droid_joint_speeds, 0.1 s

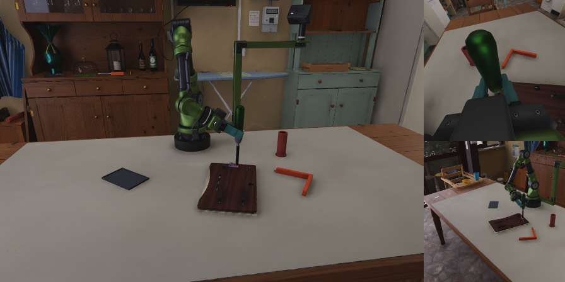R joints 25 14 18 135 45 76 -166, 289 148 154, 3 87 -50, 100 -3 1, 33. Camera 1257 -93 507, -92 14 -36, 15 99 0

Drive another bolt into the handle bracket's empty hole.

[0.01, -0.08, 0.00, -0.03, -0.06, 0.08, 0.07, 1.00]
